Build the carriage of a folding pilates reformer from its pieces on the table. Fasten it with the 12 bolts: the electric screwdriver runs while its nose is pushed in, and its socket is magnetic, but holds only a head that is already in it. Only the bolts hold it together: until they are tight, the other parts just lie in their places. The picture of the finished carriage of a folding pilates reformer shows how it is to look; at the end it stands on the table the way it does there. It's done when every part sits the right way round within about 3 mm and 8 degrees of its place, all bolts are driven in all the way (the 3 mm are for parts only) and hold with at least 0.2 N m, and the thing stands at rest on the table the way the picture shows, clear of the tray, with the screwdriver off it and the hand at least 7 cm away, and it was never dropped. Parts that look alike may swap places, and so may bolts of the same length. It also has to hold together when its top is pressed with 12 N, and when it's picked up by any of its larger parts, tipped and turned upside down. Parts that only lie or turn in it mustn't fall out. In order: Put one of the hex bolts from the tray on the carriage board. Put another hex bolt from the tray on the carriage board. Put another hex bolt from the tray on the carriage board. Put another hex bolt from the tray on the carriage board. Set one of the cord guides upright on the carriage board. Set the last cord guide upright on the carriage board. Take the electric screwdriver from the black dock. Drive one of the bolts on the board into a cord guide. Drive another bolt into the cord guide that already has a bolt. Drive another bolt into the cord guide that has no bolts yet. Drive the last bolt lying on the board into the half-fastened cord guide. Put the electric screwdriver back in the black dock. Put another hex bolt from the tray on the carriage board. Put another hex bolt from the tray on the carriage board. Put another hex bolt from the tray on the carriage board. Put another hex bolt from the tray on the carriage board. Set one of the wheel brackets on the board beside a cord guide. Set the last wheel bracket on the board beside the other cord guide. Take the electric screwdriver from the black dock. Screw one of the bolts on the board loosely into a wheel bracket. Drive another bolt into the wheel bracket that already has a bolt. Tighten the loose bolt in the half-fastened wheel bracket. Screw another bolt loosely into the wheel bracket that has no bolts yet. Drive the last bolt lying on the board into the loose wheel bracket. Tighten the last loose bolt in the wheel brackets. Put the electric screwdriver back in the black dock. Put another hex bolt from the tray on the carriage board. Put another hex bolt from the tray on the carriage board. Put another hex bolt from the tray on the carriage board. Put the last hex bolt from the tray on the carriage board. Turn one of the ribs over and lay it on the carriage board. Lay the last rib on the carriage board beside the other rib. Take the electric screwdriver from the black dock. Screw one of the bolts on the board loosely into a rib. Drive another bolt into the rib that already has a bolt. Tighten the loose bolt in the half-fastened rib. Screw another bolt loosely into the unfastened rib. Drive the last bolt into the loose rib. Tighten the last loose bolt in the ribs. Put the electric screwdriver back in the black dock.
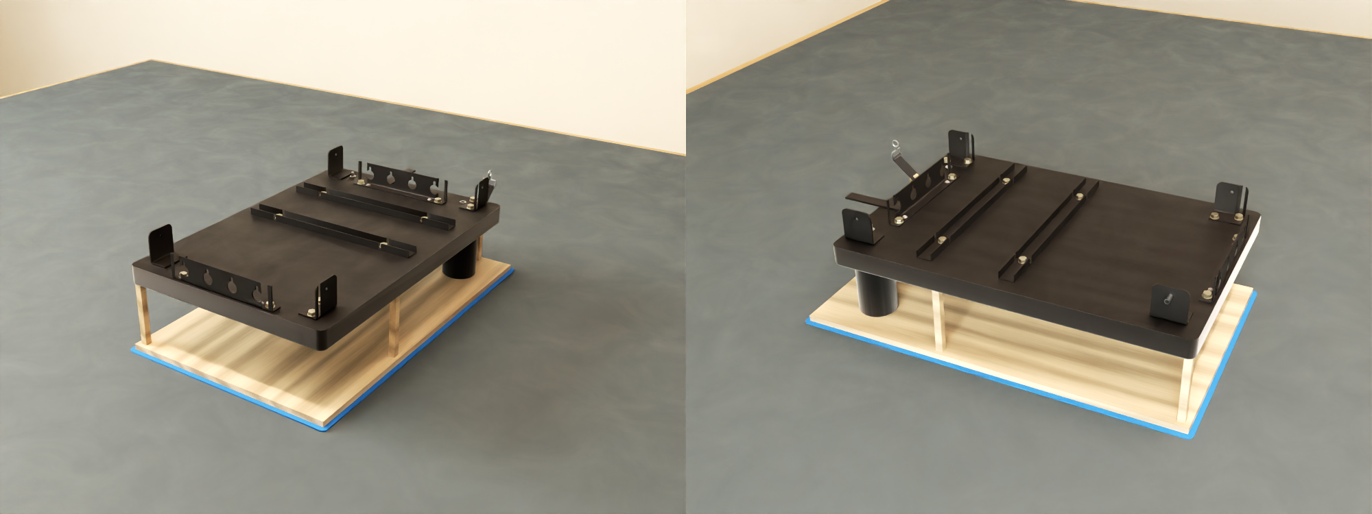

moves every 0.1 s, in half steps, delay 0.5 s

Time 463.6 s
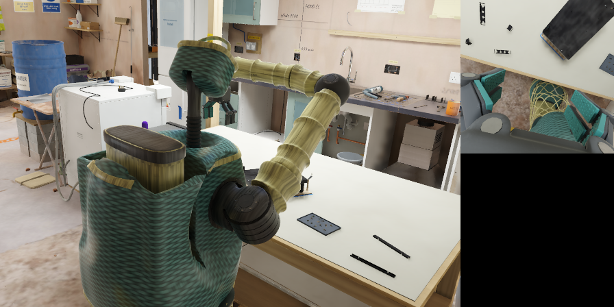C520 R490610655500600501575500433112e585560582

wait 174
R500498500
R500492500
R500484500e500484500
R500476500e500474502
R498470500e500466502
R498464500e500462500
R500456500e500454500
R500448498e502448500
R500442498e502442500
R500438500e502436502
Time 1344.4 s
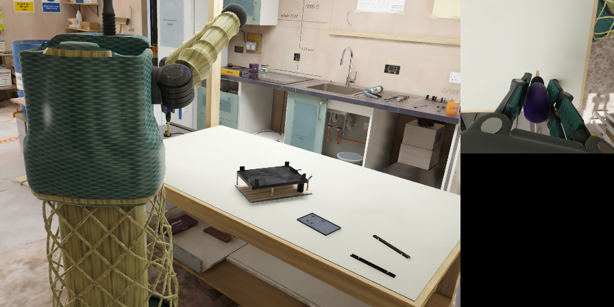C520 R413629775500600502411501454032e496508714

R452508499500508502500
R474510500
R490508500
hold
hold
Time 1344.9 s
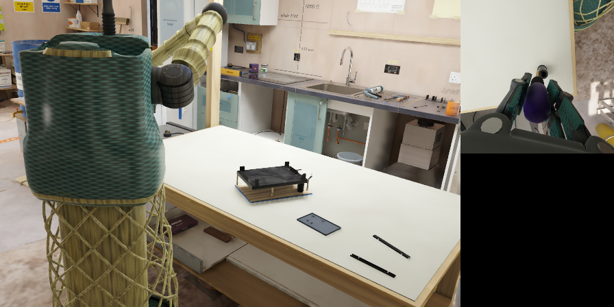C520 R390630775501600502406501466032e476508720

hold
R500498498
hold
hold
hold
hold
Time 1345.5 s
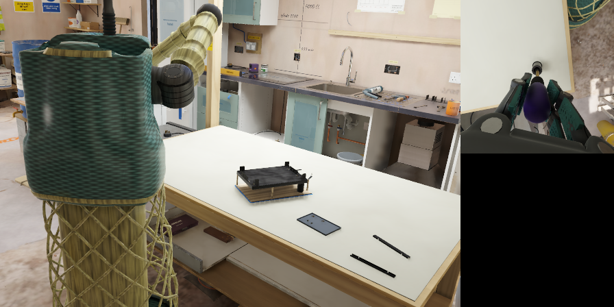C520 R386632775500600502405500468032e473509722

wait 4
R500500500
R500504498
R500514498
R498522498502502498500
R500532500
R502542500500500500500
R504550500
R502552500
R498548500
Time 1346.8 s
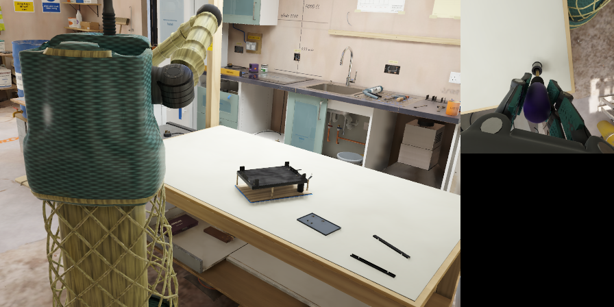C520 R387635774500600502405500468032e472511722

R498546498
R500538496
R500530496
R500520498
R500508500
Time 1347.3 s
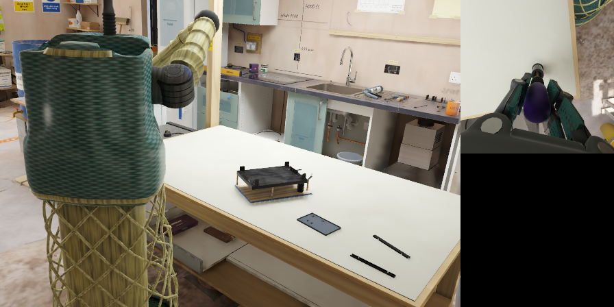C520 R387648775500600502405501469032e470518726

R500500500
hold
hold
hold
hold
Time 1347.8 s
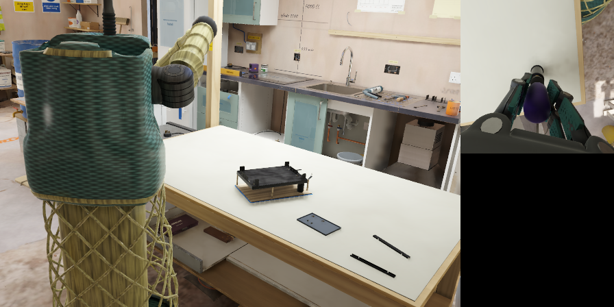C520 R387657774500600502405501469032e468523728

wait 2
R498500500e492496500
R498504500
R500506500
R500506500
R500506498500500500518
R500504498
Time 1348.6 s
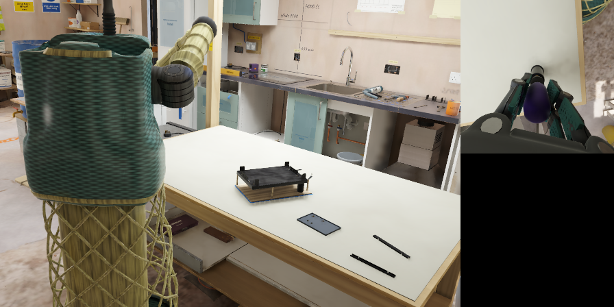C520 R387658774500600502405501469032e468523728

hold
hold
hold
hold
R500498500
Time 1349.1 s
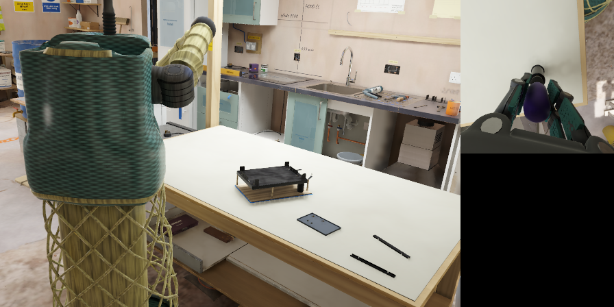C520 R387659775500600503405501469052e467523728

R500490500
R500478500500500500504
R500466500
R498454500
R498444500
R500442498
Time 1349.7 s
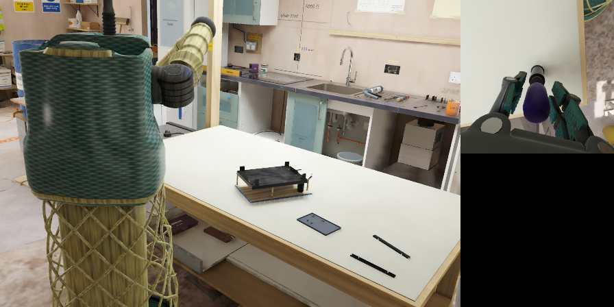C520 R387659775500600503405501469050e467523728

R500450500
R500460500
R500472500
R500484500
hold
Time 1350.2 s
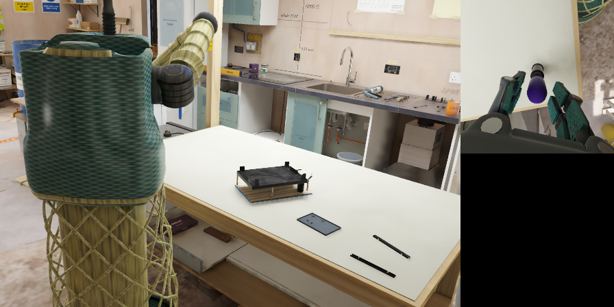C520 R387647775500600503405501469054e470515725

hold
R500500500
hold
hold
hold
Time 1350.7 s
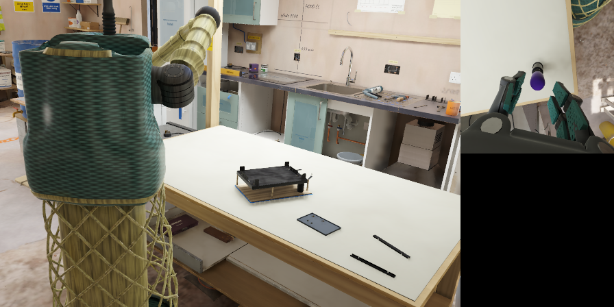C520 R387639775500600503405501469054e472512723

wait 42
R500496500
R498492500
R498488500
R500486498
R500486498
R500488500
hold
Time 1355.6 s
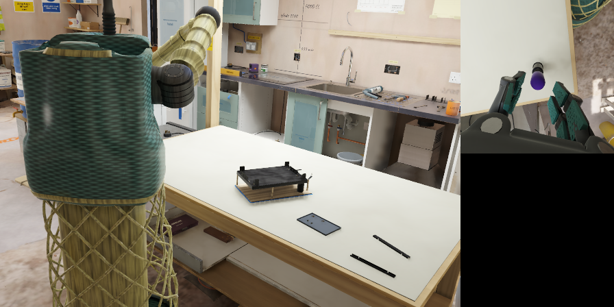C520 R387638775500600503405501469054e472512723

R498498500
hold
hold
hold
hold
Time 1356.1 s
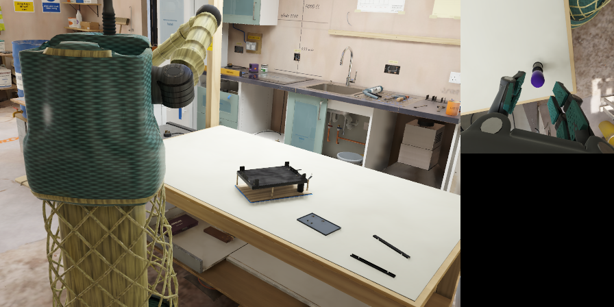C520 R387635775500600503405501469054e473510722

hold
R502500500 B500500497
R512500500500502500500 B500500489
R530498500500504500500 B500500479
R546498499500506500500 B500500470
R552500497500508500500 B500500461
R550500497500508500500 B500500452
R548498495500508500500e532490484 B500500445
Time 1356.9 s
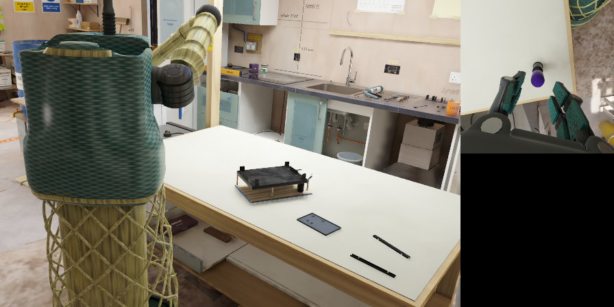C520 R388635775500600503405501469054e475510721

R546500491500508500500 B500500438
R542500489500508500500 B500500432
R538498490500506500500 B500500427
R530498488500504500500 B500500423
R522500488500504500500 B500500422
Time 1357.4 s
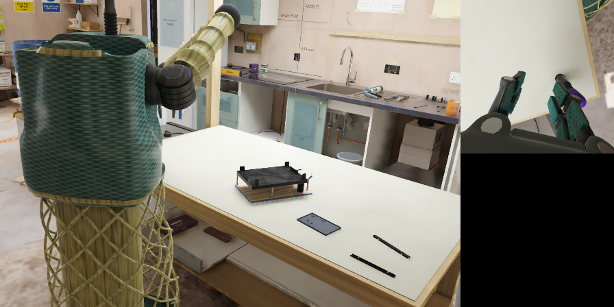C520 R427635772501600503401501490054e504508702

R514500492 B500500420
R508498496 B500500421
R502498498 B500500422
R496500502 B500500425
R490500506 B500500429
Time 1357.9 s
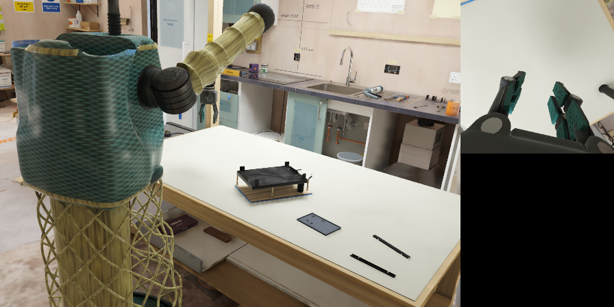C520 R485635752501600502403501523054e536507661

R484498514500498500500 B500500435
R480498520500496500500 B500500441
R478500524498494500500 B500500447
R476502528498494500500 B500500456
R474500534500494500500 B500500464
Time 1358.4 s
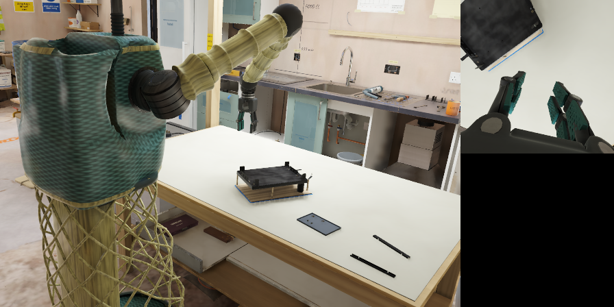C520 R529635717502600502414501551054e550507618

R471498540500494500500 B500500473
R471498542500492500500 B500500483
R469502544500490498500
R469502542500492498500e483500542
R474500534500494500500
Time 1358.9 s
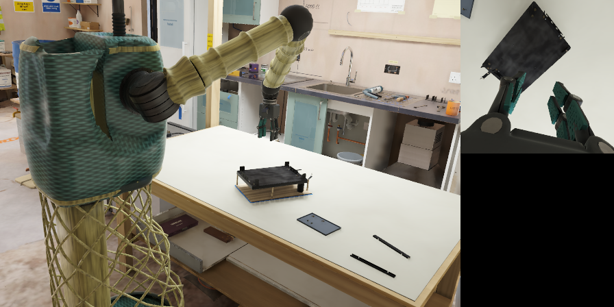C520 R548635695502600501423501564054e551509595

R484498520
R492500508502498500500
hold
R498498502500500500500
hold
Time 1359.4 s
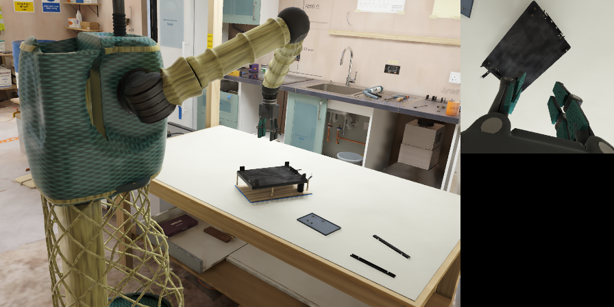C520 R544635700502600501421501562054e548510600

R500500500
hold
R500500500
hold
hold
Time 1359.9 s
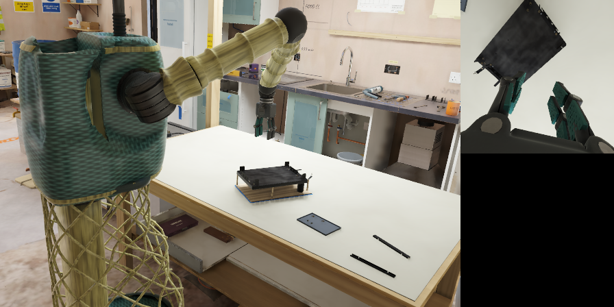C520 R542635702502600501421501561054e548510602

R500500498500502500503
R504504490500506500503
R512512478498512502491
R522522462496522504500
R529530446494532506492
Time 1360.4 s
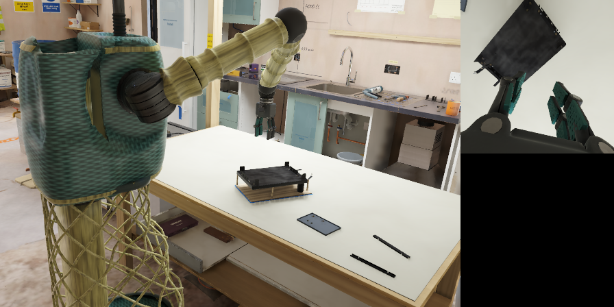C520 R542635702502600501421501561054e548510602

R537536434494542508500
R543542427494546510494
R543546425494548510500
R543548423494548508495
R541546423496546508500
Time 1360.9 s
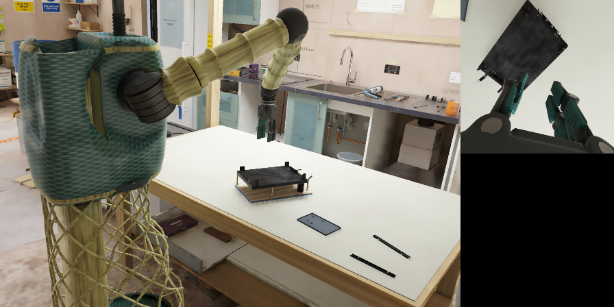C520 R546639695500600499429501571043e550511597

R543544423498546508495e521518446
R545544421498548510500
R547542419498546510496
R545542423500546510500
R543542425502548512497
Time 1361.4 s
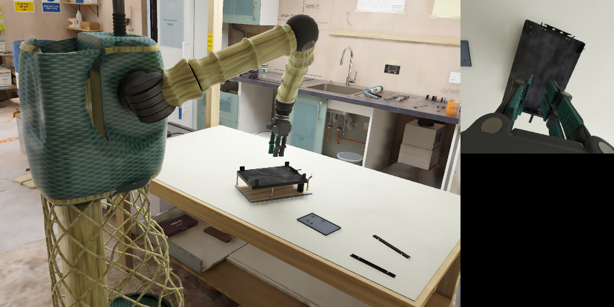C520 R557651675490599496467500594028e557517583

R541544425502548512500
R543542423502546514500
R545542425506546516500
R547542425508546516500
R545542425510546516500
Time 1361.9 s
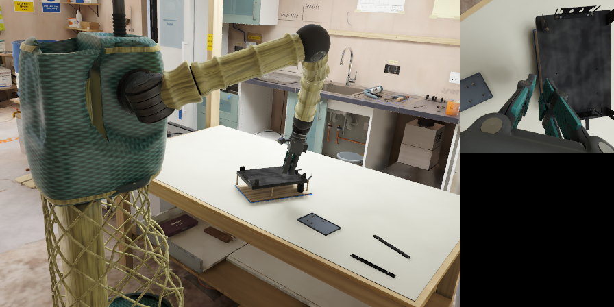C520 R569663653480598503512499599014e563525564

R541540431510542514503
R531538446508534512503
R524534464506524508495
R512526478504514504500
R504514490502506500500
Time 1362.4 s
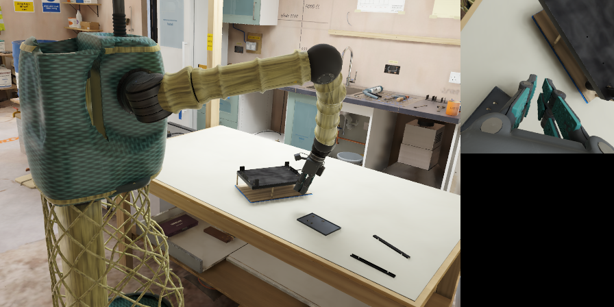C520 R582675632470594520554499584014e567539538

R502504498500502500500
hold
hold
hold
hold
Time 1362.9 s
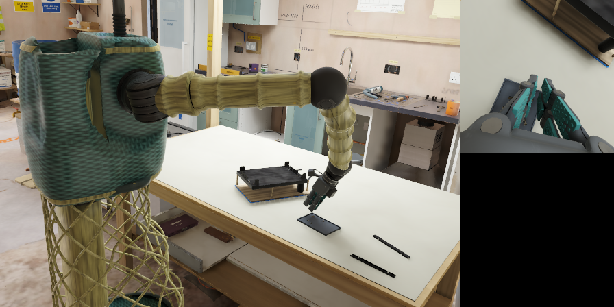C520 R588685620469589533573500569012e566549526

hold
hold
hold
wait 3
R498500500502500500500
R498502498504496504500
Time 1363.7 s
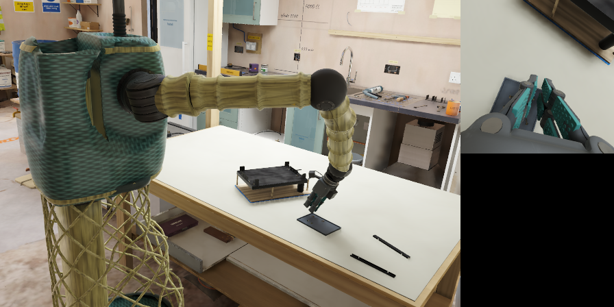C520 R589685620469589533573500568012e566549526

R500506498506490508500
R500512498510486512500
R502514498514484514500e500560480
R502514498512486512500e500562480
R500512498508490510500
R498512500
R496514500502498500500
R500504500e498516490
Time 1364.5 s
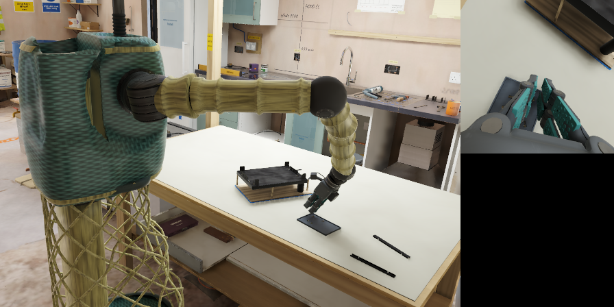C520 R588687620460585535567501574012e567559522

R500504500
hold
R500504500
hold
hold
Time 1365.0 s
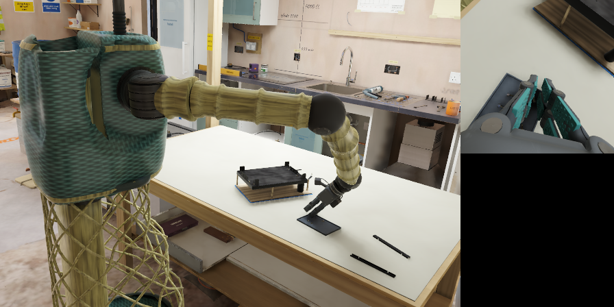C520 R589690620453580537562500579012e566566521

hold
hold
hold
R502504498
R502502498
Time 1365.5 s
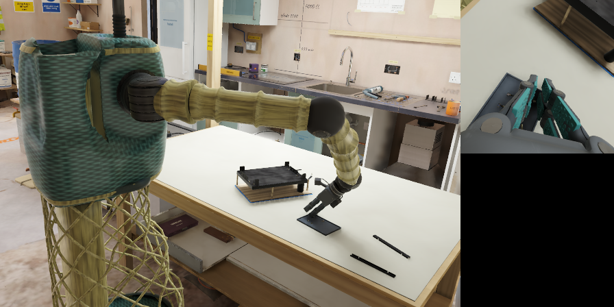C520 R589690620453580537562500578012e566567520

hold
R502502500500500500494
hold
hold
hold
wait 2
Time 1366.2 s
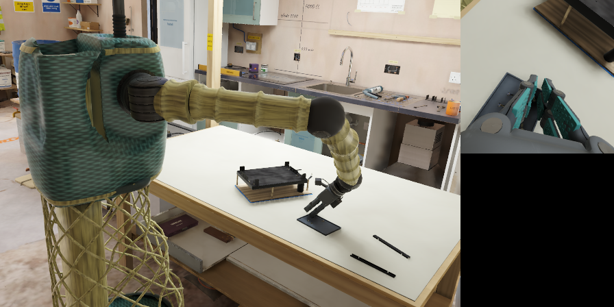C520 R589690619453580537562500579006e566567520

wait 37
R498498500
R498494500
R498488502
R498484504
R496480506498498498500
R490476512496494494500
R478476526494484490500
R464478538490476484500
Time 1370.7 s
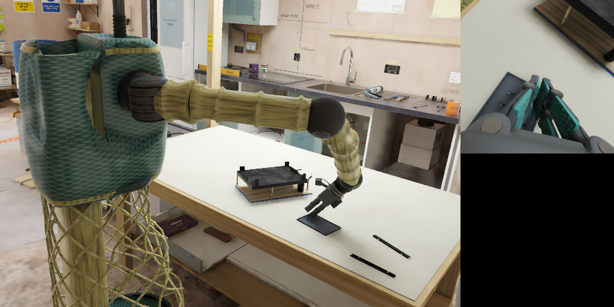C520 R589689619453580537562500578006e566566519

R455478553488466478500
R449474561488460474500
R445474565488458472500
R441472567490456474500
R439470569494456476500
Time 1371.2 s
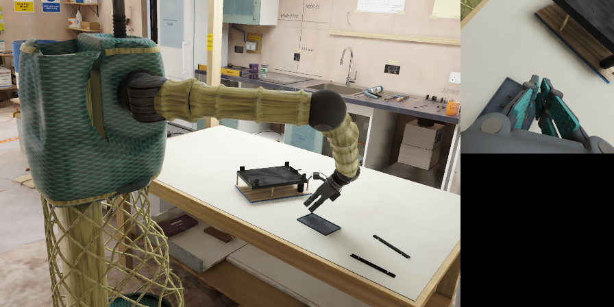C520 R586684623455584531555499583006e567558525

R439472569496456476500
R439474567498456478500
R441476565500456480500
R445476567504456480500
R449480563504460482500
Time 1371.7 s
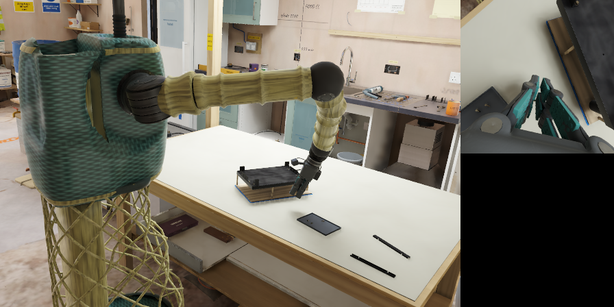C520 R571677640470595507519499598006e568541551

R457486551504470484500
R468496538504478488500
R482502520502488494500
R494506508500494498500
R500504502500498500500
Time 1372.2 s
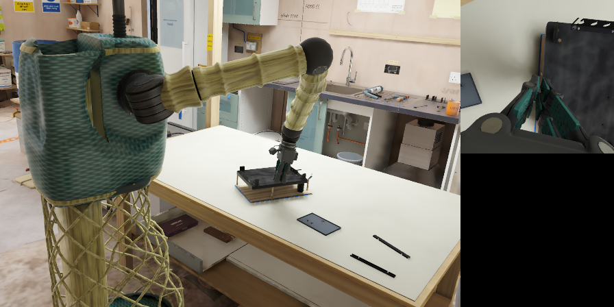C520 R556670659489599498477499597006e563528576

hold
hold
hold
hold
hold
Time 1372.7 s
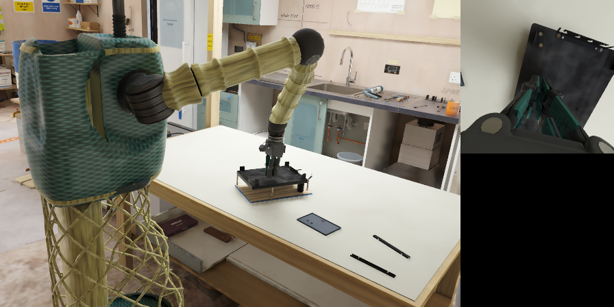C520 R550670666497600498463500593006e560526584

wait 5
R504502500
R510504500
R512506500
R510508502
R506510502
R502510502
R500508500
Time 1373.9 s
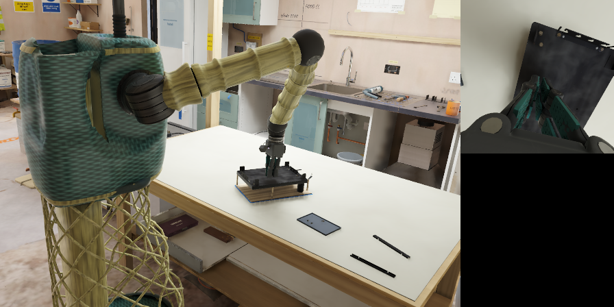C520 R551670666497600499463500593006e560526583

R500504500
R500504500
hold
R500502500
hold
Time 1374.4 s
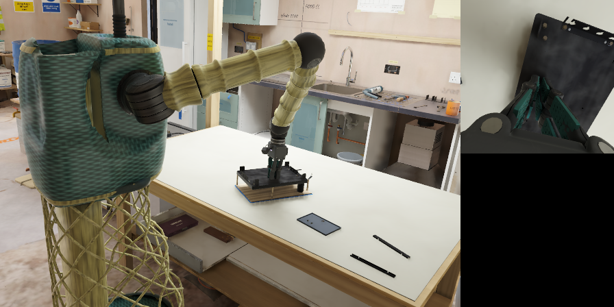C520 R553672667497600499463500593006e561529584

hold
hold
hold
hold
hold
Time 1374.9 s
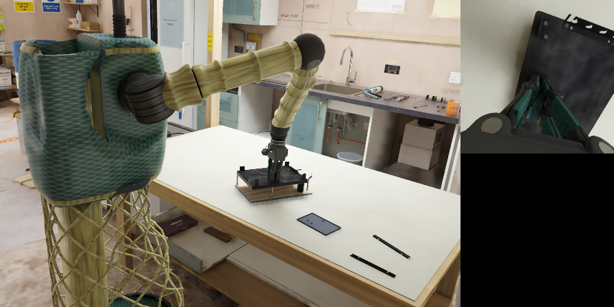C520 R553673667497600499463500593006e561529584

hold
hold
R500500502500500500506
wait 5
R498498500
R498492500
R496486498
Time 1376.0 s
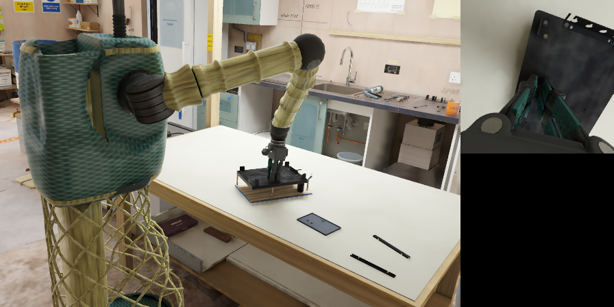C520 R553673667497600499463500593012e561529584

R490480496
R488478496
R490482496
R494490498
hold
R498500500
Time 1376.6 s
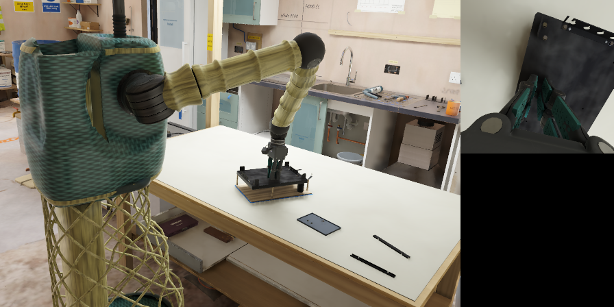C520 R552671666497600499463500593012e561527583

hold
hold
hold
hold
hold
hold
